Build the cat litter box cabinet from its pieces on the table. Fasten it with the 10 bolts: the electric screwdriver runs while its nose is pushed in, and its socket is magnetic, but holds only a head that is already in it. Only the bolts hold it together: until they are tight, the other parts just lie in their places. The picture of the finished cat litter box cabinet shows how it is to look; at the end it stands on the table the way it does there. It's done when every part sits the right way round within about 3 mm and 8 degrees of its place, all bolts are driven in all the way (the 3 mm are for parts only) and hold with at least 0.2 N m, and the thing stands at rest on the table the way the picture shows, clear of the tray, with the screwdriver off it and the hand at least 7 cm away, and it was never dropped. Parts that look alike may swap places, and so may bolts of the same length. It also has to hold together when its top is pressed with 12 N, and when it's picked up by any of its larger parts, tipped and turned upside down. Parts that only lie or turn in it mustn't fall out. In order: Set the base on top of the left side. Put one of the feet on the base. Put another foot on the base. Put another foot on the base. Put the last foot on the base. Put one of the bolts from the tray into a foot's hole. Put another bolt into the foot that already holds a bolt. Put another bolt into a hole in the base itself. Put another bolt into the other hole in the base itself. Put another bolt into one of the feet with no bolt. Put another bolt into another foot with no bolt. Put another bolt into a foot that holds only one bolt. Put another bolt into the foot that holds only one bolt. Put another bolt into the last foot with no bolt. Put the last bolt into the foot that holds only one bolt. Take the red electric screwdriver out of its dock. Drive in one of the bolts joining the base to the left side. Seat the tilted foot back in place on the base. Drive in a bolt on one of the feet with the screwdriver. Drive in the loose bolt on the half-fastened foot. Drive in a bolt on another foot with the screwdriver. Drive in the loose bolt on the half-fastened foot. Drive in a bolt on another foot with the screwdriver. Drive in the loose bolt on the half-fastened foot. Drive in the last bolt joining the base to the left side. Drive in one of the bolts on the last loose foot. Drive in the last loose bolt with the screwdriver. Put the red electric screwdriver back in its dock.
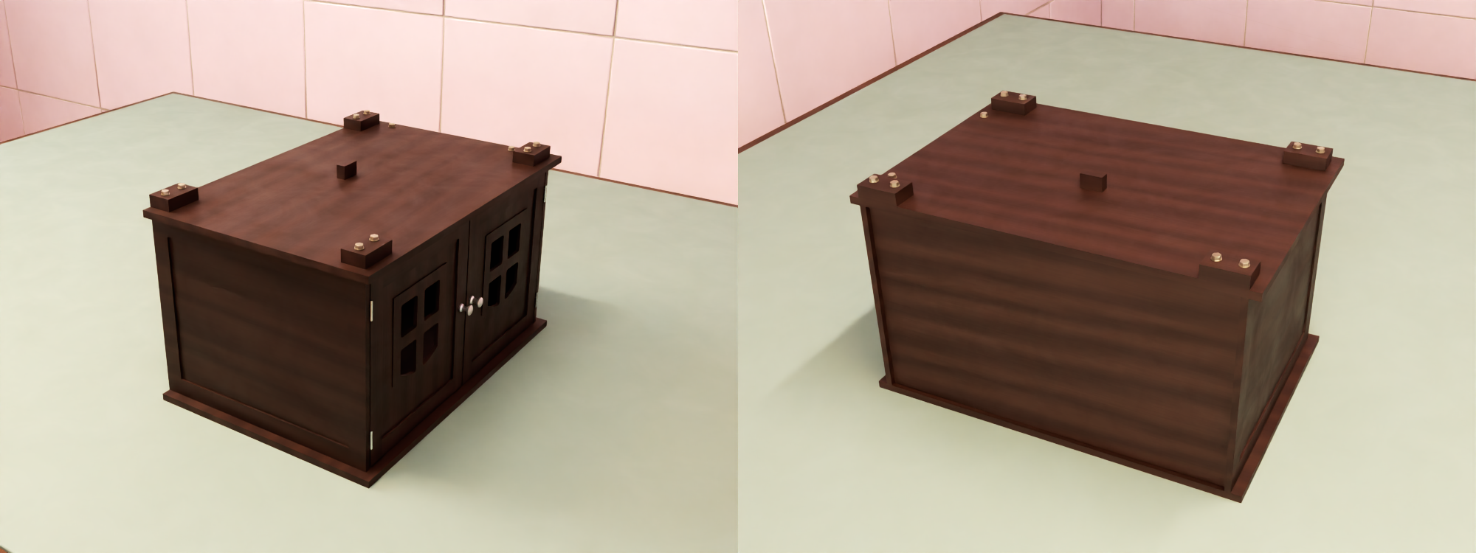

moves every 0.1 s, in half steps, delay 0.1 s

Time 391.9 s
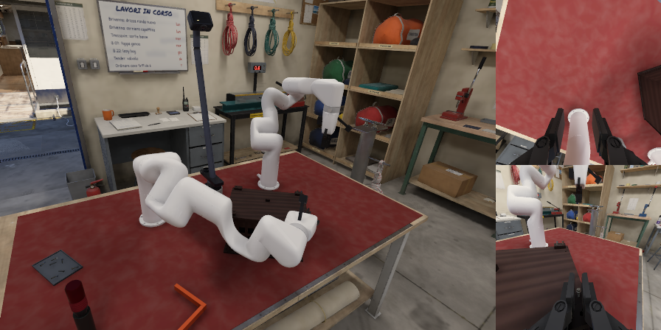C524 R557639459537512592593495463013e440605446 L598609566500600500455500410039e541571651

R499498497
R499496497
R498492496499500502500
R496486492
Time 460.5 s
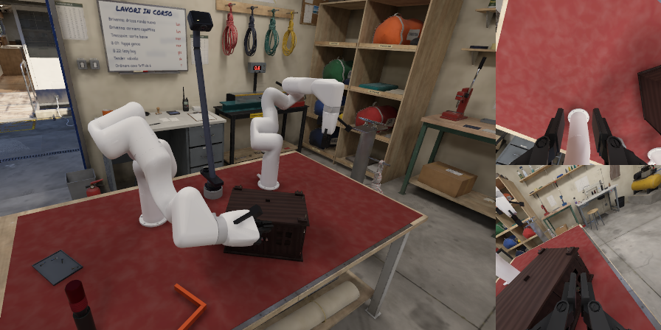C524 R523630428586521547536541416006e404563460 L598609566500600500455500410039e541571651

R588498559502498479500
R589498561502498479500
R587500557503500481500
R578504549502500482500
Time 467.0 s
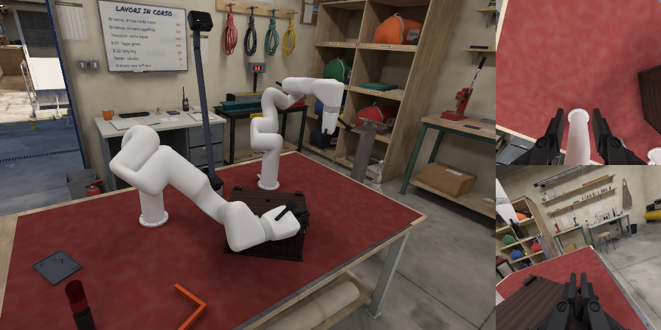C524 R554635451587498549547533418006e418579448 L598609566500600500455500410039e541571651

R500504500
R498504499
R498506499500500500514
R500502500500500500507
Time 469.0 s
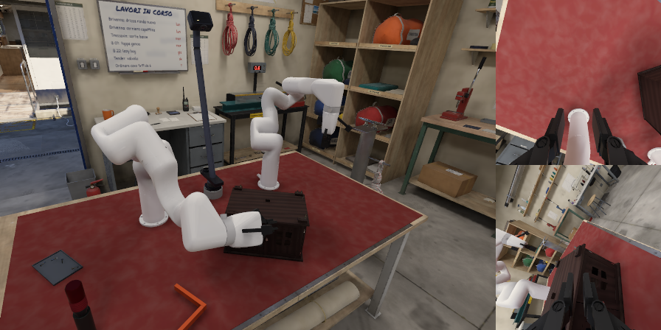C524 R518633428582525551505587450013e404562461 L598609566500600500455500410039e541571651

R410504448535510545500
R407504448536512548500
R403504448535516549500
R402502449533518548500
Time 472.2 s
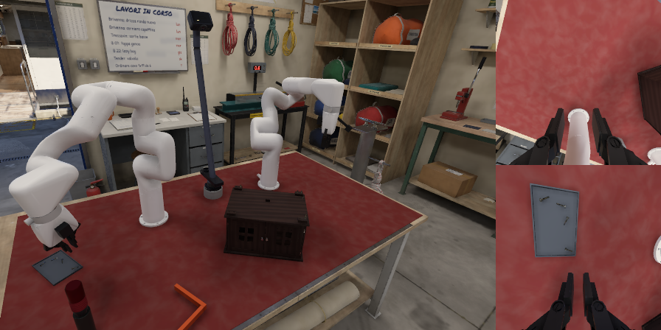C524 R354662430500597523555481581013e394548497 L598609566500600500455500410039e541571651

R426562547487550530500
R430560545487546527500
R444556537489536524500
R462546525491526518500
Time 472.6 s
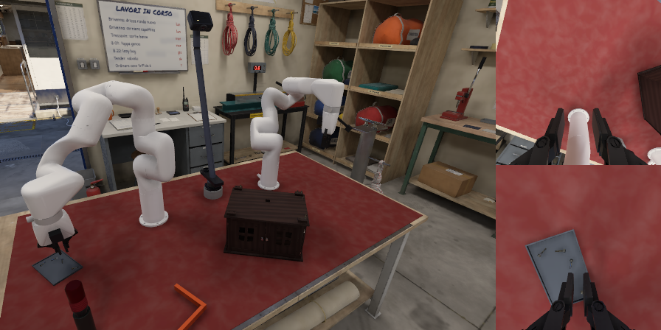C524 R339675439489598517581499559013e391548496 L598609566500600500455500410039e541571651

R479532510493514510500
R488522507497508505500
R497512501
hold
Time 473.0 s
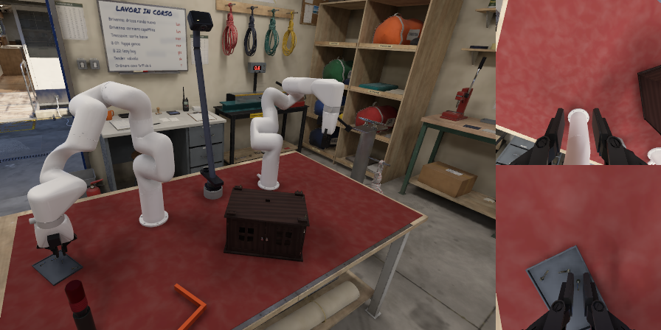C524 R336680441485598515585504553013e389549493 L598609566500600500455500410039e541571651

hold
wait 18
R500500500500500500497
R500502500
R499506497
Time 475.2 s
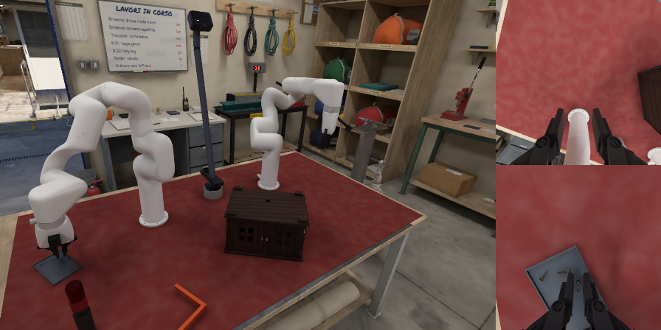C524 R336680440485598515585505553011e389549493 L598609566500600500455500410039e541571651

R499508497
R499510497
R500510500
R500512500
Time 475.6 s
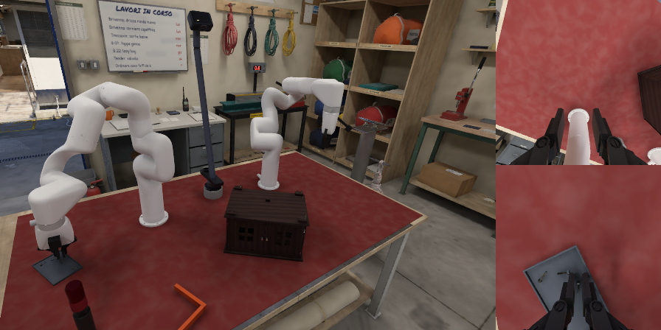C524 R336682440485598515585505553010e388549491 L598609566500600500455500410039e541571651

R502510501
R502508501500506500500
R503504502500512500500
R503502502500514500500
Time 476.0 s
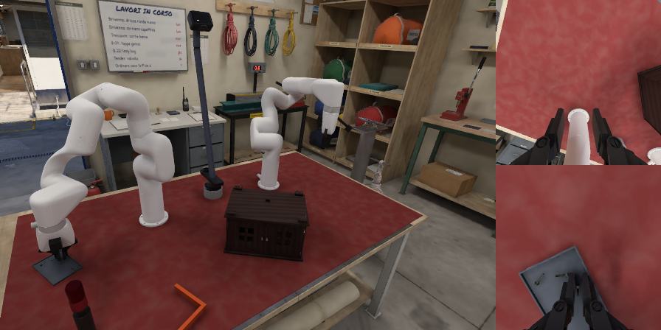C524 R337683440485598516586505551010e388550490 L598609566500600500455500410039e541571651

R503502502
hold
R500504500500498500500
hold
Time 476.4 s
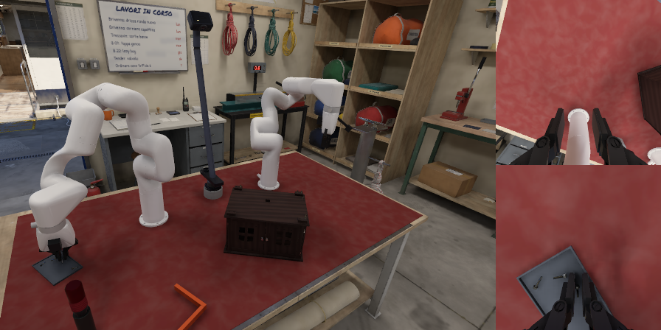C524 R337684440486598516588505547010e388550489 L598609566500600500455500410039e541571651

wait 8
R499502502500500500490
hold
hold
hold
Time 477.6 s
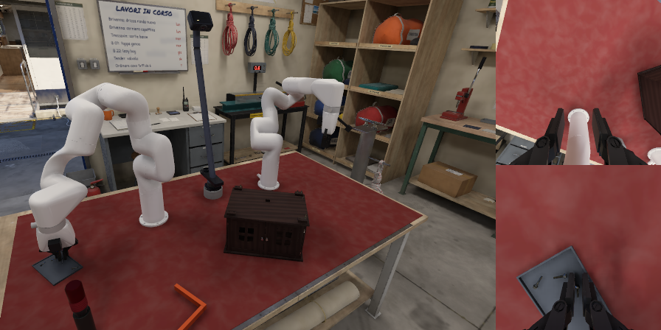C524 R337684441486598516588504548007e388550490 L598609566500600500455500410039e541571651

R500502500
hold
hold
hold
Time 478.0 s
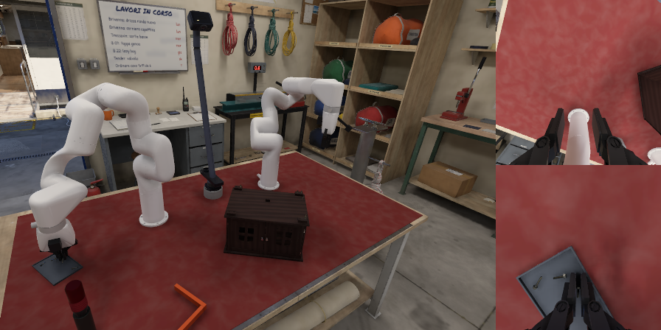C524 R337684441486598516588505547006e388550490 L598609566500600500455500410039e541571651

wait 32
R500500500
R500496500
R502488501501498498500
R506478499501494498500
R516466494506482494500
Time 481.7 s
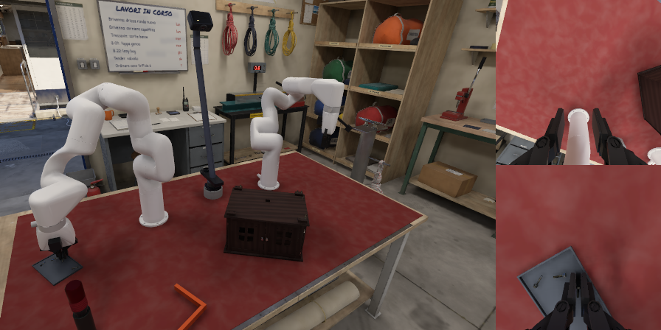C524 R337681441486598516587504549006e389549492 L598609566500600500455500410039e541571651

R529458493512470489500
R542448487515456484500
R556446484519446479500
R564442483521438476500
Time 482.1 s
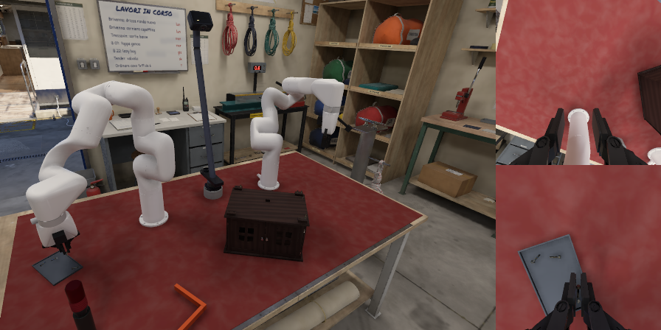C524 R346672439491597522569490572006e393548498 L598609566500600500455500410039e541571651

R563442484522436471500
R562442483520438470500
R560444485520442470500
R565442485519440467500
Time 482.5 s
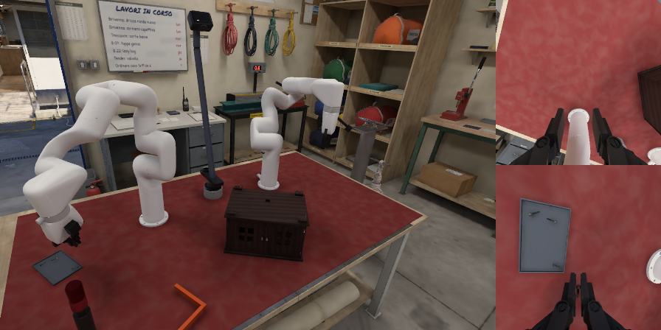C524 R358660436497594533529469591006e395547500 L598609566500600500455500410039e541571651

R565442485517438463500
R568444485515438462500
R571446487515440459500
R574446489513440458500
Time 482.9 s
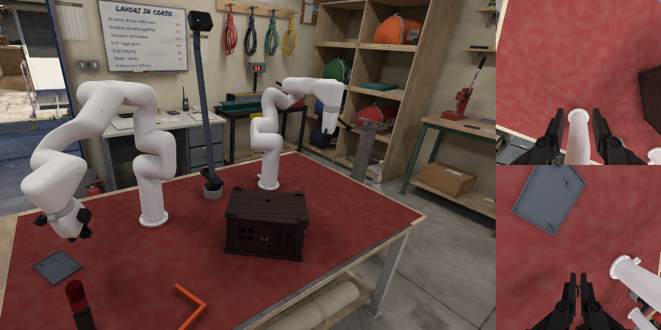C524 R372648433504590543479459589006e396547499 L598609566500600500455500410039e541571651

R572446493512442457500
R575450492511442454500
R572456493510446456500
R574464496508448455500
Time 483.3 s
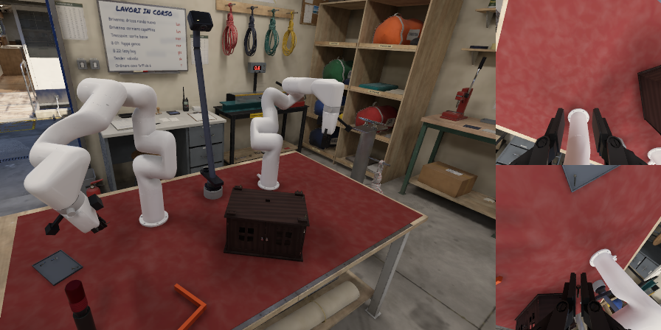C524 R385639432510585551439465571006e397548497 L598609566500600500455500410039e541571651

R581466501508446452500
R583474505507446450500
R587478507505448448500
R580486510503452449500
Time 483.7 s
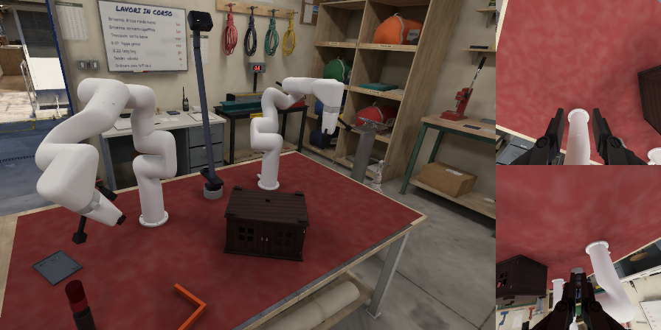C524 R404632432517577561407492536006e398548492 L598609566500600500455500410039e541571651

R579492514501454448500
R576496519502456446500
R578496523500458445500
R581496527499458444500
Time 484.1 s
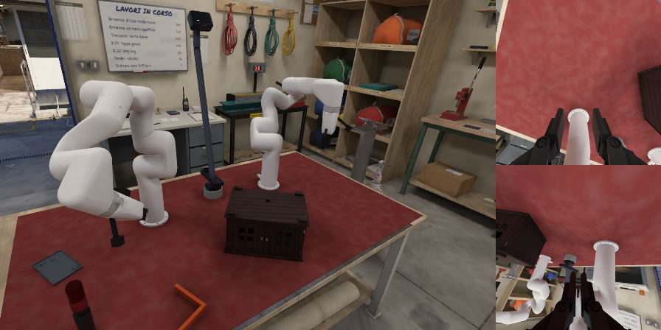C524 R420631436524569568404529504006e399549490 L598609566500600500455500410039e541571651

R580496531498458441500
R581498537498460438500
R579498540496462437500
R575500542493464438500
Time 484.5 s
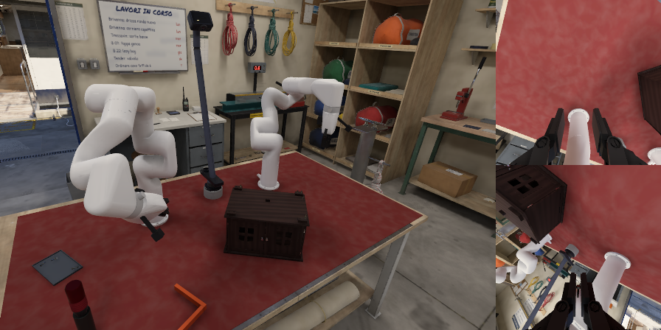C524 R437630443530559575428566477006e401549489 L598609566500600500455500410039e541571651

R569500541493468442500
R567498547492470440500
R567498554491470437500
R564498559490472436500
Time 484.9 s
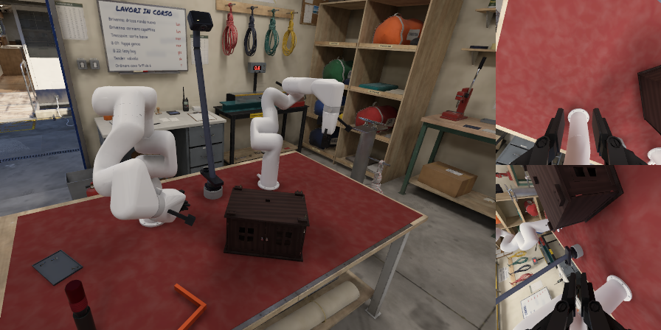C524 R451630453536549580470587460006e402549490 L598609566500600500455500410039e541571651

R565500565491472434500
R559498563489476433500
R555500565489478433500
R553498564486480433500
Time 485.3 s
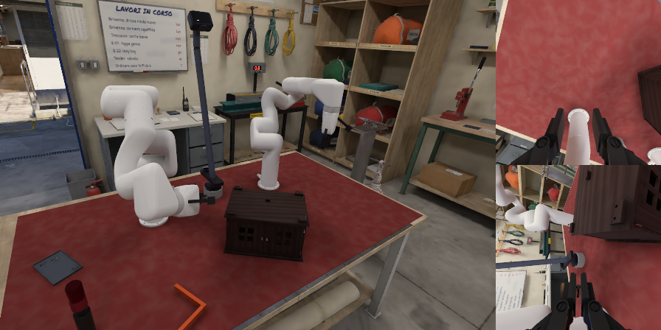C524 R464630466540537584521585452006e404548493 L598609566500600500455500410039e541571651

R550500566487482436500
R550500566485486435500
R549500571485488432500
R550500574483488431500
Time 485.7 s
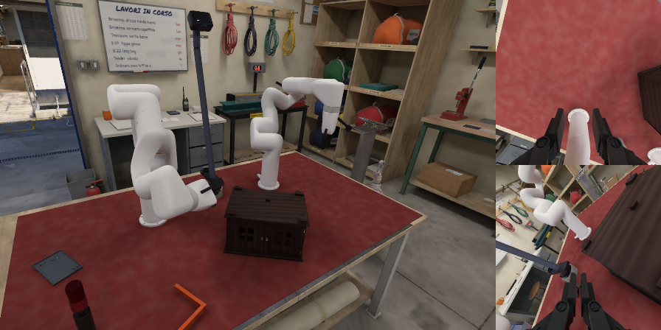C524 R475630480545525586562560450006e405548497 L598609566500600500455500410039e541571651

R548500573483490431500
R545502573483492431500
R542502571484494434500
R533502558486496445500
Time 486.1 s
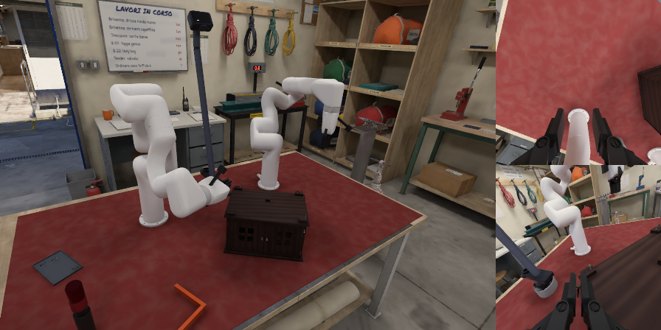C524 R484630495548513587585517450006e406548499 L598609566500600500455500410039e541571651

R525504543489498459500
R515504524492500476500
R507504514496500488500
R504502505499500494500
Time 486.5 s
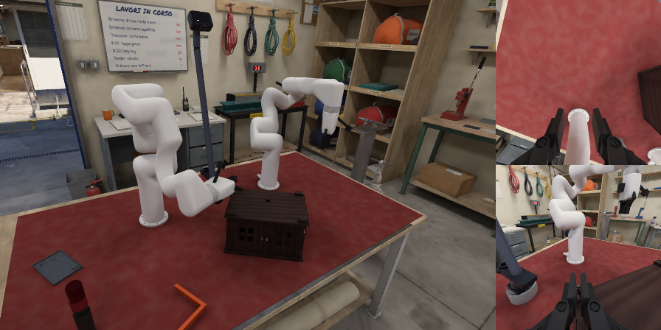C524 R488631502549508587587496451006e407548498 L598609566500600500455500410039e541571651

hold
hold
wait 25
R503500502
R507504507
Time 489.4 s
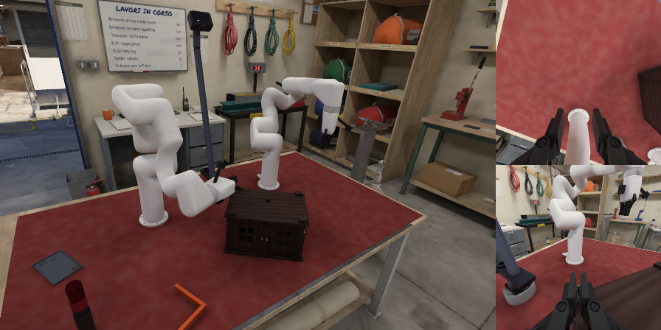C524 R488631502549508587587496451006e407548498 L598609566500600500455500410039e541571651

R510506514
R510508514
R508510513
R504512508
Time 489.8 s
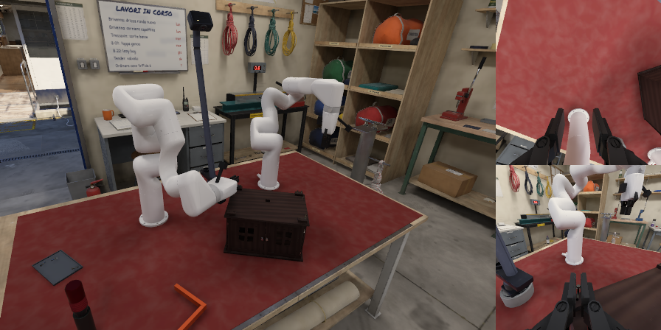C524 R490632504549508587587496451006e408548498 L598609566500600500455500410039e541571651

R501512503
R498510499
R498508499
R500506500
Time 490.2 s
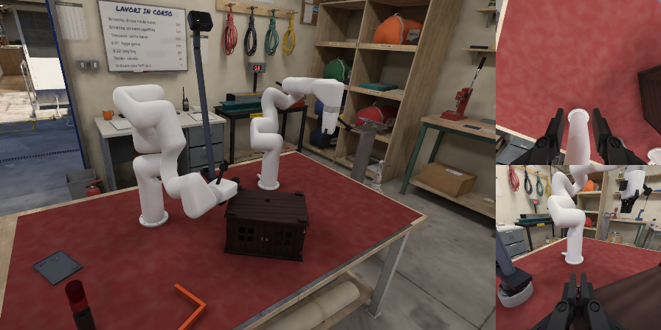C524 R490635505549508587587496451006e409548496 L598609566500600500455500410039e541571651

R500506500
R500504500
R500504500
hold
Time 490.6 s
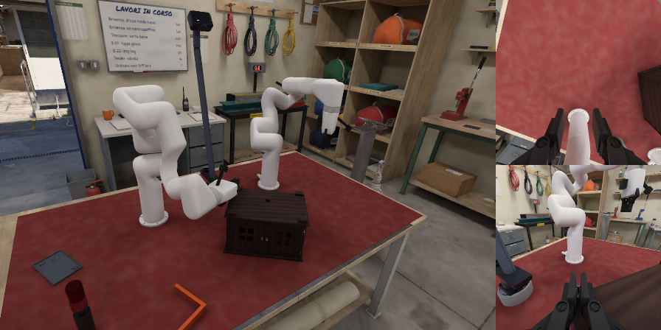C524 R490636505549508587587496451006e409549495 L598609566500600500455500410039e541571651

hold
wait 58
R498504499
R498506499500500500515
R498504499500500500507
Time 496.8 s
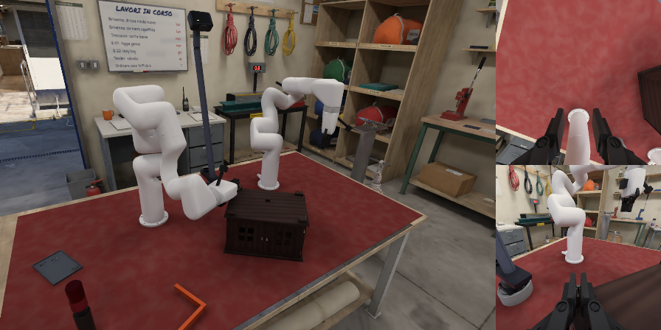C524 R490636505549508587587496451006e409549494 L598609566500600500455500410039e541571651

hold
hold
hold
hold
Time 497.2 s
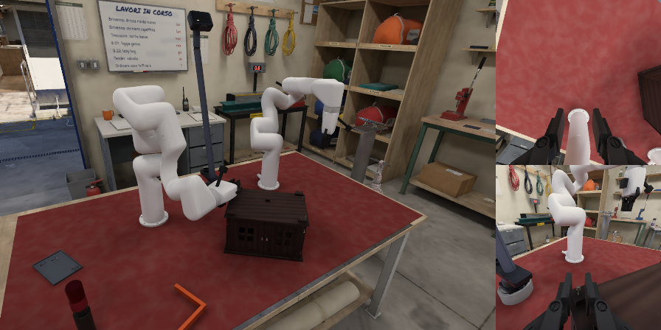C524 R490637505549508587587496451013e409549494 L598609566500600500455500410039e541571651

hold
R500498500
R499494497
R496490492501500503500
